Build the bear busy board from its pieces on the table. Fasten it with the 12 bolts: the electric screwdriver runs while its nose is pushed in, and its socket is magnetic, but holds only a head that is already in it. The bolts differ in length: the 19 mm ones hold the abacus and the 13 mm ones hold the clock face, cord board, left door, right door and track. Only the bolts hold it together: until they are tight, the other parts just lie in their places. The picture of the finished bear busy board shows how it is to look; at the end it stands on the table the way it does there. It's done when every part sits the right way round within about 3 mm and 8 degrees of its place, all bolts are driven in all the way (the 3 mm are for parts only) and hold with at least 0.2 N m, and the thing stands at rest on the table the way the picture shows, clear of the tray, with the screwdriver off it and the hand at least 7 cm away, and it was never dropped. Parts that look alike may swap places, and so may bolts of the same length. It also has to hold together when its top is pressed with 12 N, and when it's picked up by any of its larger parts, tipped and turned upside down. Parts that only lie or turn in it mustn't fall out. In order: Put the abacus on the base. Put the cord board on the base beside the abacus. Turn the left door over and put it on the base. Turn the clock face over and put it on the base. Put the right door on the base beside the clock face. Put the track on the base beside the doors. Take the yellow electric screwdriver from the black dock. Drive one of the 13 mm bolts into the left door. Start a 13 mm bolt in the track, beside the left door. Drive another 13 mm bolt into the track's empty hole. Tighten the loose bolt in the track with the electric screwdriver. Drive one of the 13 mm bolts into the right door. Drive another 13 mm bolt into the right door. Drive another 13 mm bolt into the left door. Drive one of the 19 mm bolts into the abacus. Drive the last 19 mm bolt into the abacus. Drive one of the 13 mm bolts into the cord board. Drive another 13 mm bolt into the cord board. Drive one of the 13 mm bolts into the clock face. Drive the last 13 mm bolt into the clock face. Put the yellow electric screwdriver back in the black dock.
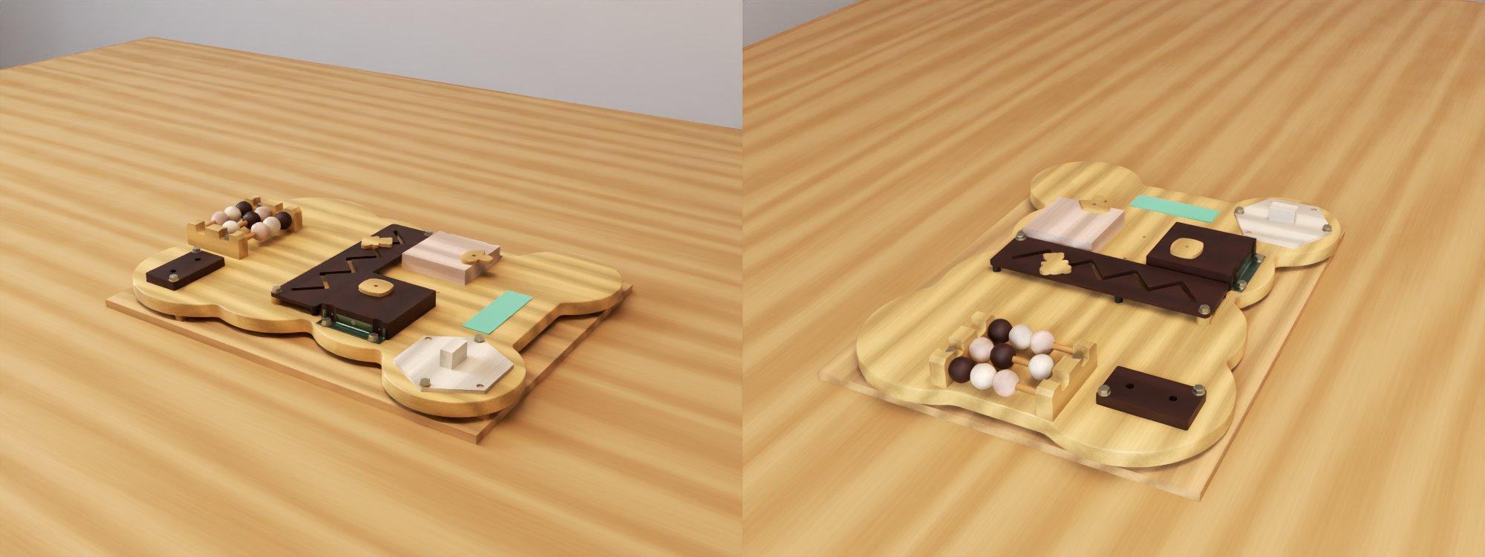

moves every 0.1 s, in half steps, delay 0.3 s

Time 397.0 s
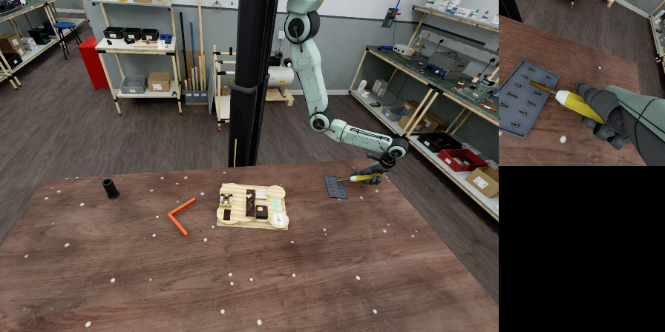C542 R663704436486585450520552583000t579615595i528545592m507539571r486538562e598638485

hold
Rr498504496
Ri500500496
hold
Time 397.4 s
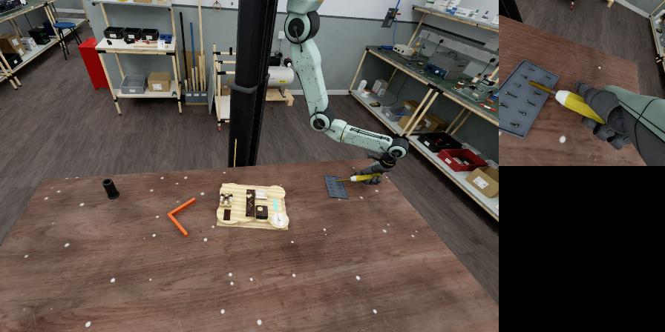C542 R663704436486585450520552583000t579615595i528544592m507539571r486538562e598638485

Rm499503497
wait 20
R496500502502502499500
R490504503502506499500
R489508504500506500500
R489508504
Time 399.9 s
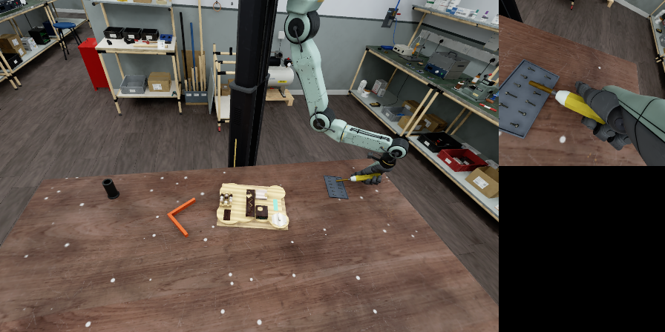C542 R663704436486585450521552583000t579615595i528544592m507539571r486537561e598639485

R490508503
R492506502
R494504501
R496502500
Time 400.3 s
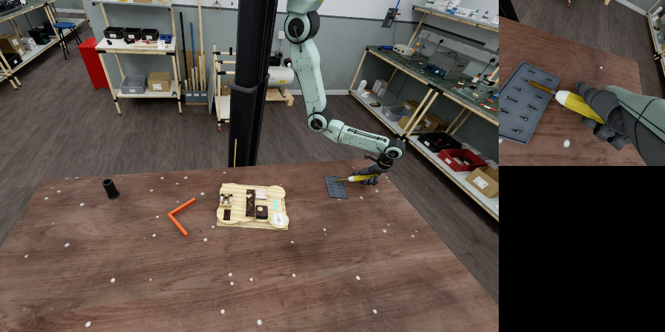C542 R660706437485585450523552582000t579615595i528544592m507539571r486537561e595640486

R496502500
R494500501
R494500501i500500496
R495500503
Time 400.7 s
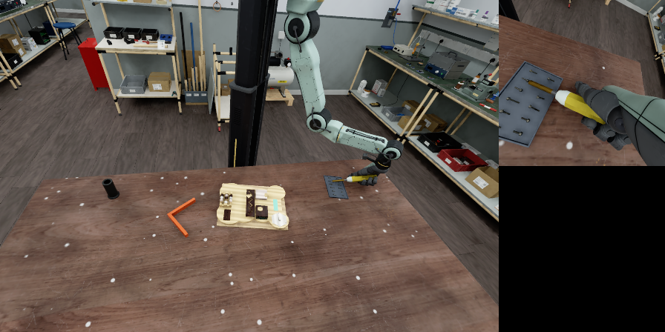C542 R659707437485585450523552582000t579615595i528544591m507539571r486537561e595640486

hold
R496498502
R498498501
hold
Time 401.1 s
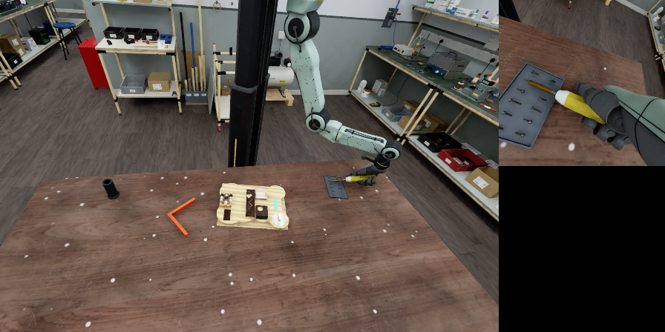C542 R658708437484585450523552582000t579615595i528544591m507539571r486537561e594641487

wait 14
R498500501500498500500
R494500506500496500500
R490498510502496499500
R488498511502496499500
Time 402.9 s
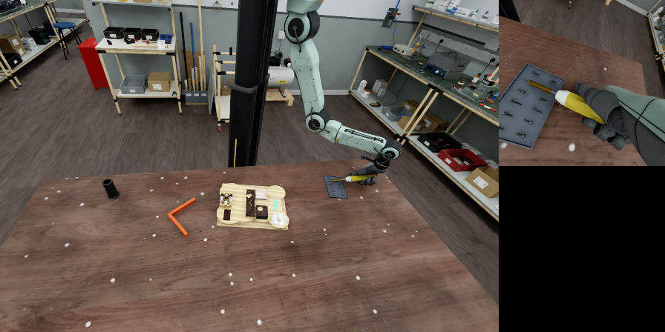C542 R658708437485585450522552582000t579615595i528544591m507539571r486537561e593641487

R491498509500494500500
R494498506
R496500500
hold
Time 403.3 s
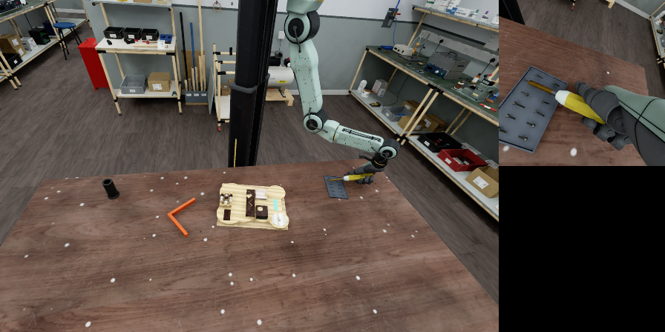C542 R656707439487585450519552583000t579615595i528544591m507539571r486537561e591643489

hold
hold
hold
hold
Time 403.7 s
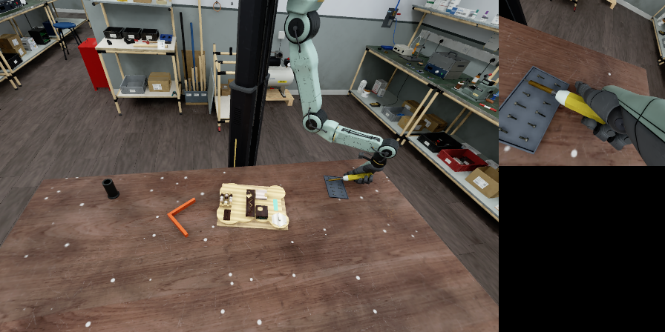C542 R655707439486585450519552583000t579615595i528544591m507539571r486537561e591643489

hold
R500498504500498500500
R500498509500494500500
R499498507
R497496504
R498494501
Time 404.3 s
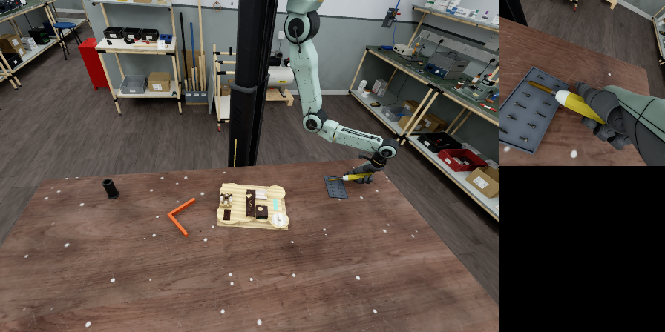C542 R655707440487585449517552584000t579615595i528544591m507539571r486537561e591643489

hold
R498496501
R498496501
R500498500
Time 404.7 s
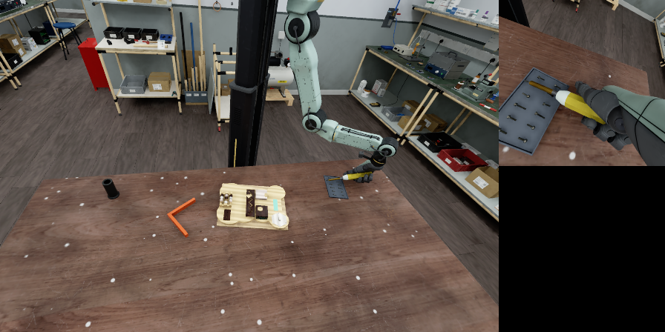C542 R655707441487585449517552584000t579615595i528544591m507539571r486537561e590643490

R500500500
R502500499
R504500500
R507496501
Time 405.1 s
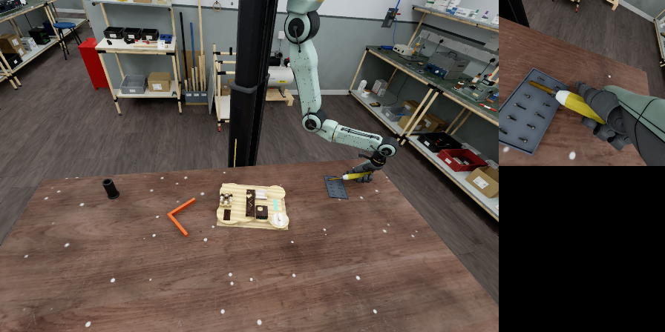C542 R655707441487585449517552583000t579615595i528544591m507539571r486537561e590643490

R510490501502498499500
R511490503508496498500
R512490505513494499500
R512494505518494499500
